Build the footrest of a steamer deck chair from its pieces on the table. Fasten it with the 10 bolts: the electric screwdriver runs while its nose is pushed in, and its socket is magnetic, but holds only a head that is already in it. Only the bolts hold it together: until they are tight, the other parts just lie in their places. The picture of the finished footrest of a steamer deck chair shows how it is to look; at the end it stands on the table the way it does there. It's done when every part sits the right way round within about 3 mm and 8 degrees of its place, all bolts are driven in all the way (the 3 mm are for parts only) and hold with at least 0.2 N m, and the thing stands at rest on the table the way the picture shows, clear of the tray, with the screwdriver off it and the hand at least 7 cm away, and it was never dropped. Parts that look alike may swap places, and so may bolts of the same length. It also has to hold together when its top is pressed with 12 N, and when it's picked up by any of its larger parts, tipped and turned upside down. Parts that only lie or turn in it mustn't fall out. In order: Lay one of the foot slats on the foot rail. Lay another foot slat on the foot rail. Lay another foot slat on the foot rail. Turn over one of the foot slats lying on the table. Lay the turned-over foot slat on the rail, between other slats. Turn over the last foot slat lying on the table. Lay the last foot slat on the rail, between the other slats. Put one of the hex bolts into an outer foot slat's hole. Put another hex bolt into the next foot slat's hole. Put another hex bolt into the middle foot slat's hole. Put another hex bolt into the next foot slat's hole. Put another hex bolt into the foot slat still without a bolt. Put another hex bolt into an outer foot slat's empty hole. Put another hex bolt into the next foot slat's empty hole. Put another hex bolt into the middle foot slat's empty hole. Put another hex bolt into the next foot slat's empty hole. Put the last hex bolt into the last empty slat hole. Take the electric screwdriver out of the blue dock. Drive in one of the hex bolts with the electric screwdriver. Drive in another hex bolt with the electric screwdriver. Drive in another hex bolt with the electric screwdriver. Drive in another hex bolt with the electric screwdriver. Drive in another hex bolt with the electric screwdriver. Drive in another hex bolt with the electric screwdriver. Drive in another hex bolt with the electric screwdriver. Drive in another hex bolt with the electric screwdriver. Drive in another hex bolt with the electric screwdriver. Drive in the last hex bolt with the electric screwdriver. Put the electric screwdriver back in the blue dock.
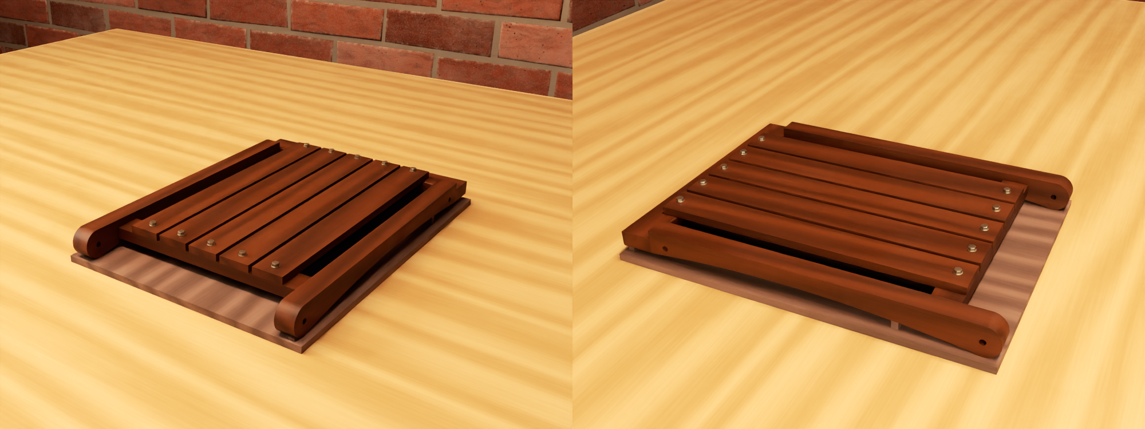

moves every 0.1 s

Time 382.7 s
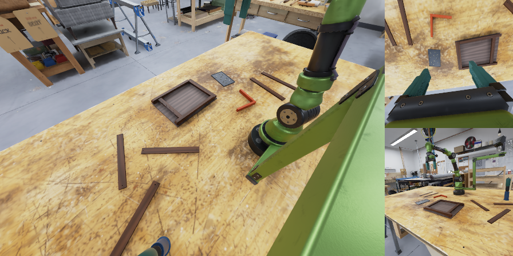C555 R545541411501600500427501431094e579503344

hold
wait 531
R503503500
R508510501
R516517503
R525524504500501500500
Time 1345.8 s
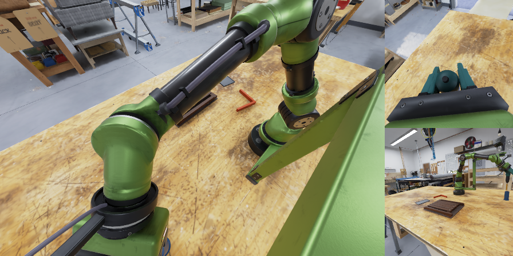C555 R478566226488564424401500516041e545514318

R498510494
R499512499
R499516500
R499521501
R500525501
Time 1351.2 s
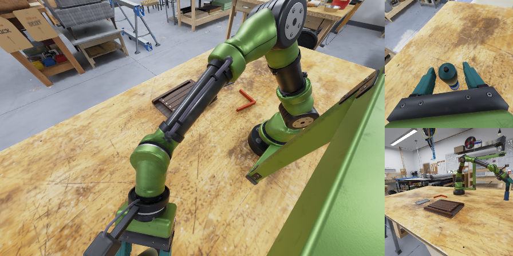C555 R478585232488564424401500516066e539519322

R502469537500501500500
R501466540500502499500
R496465542500505499500
R490466543500507499500
R484466542500509500500
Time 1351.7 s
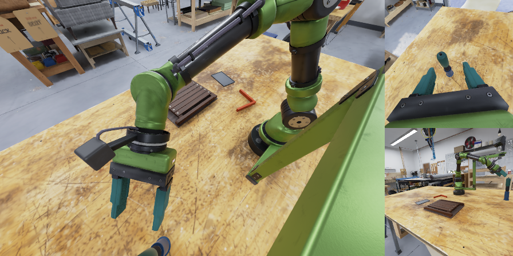C555 R477569251483564425403501523066e553509329

R480466542500510500500e517492508
R479466542500511500500
R479466542500511500500
R480468539500510500500
R482472536500509500500
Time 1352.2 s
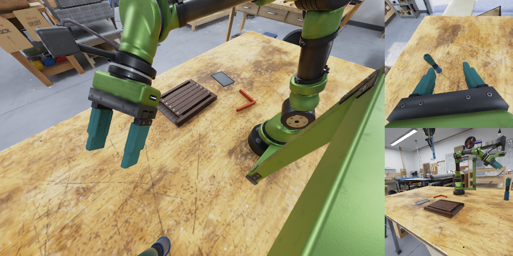C555 R467551274469564430409500541066e560506332

R486477531500507500500
R488481526500505500500
R490485519500503500500
R493489514
R496494509
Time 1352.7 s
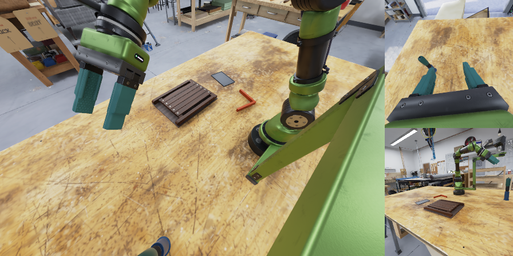C555 R461541287463564433413500549066e560506334

hold
hold
R500500499
hold
hold
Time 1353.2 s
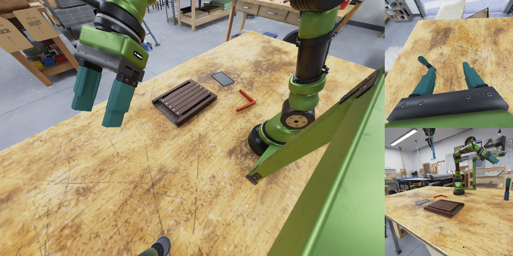C555 R460540287463564433413500549066e559507334

hold
hold
hold
hold
hold
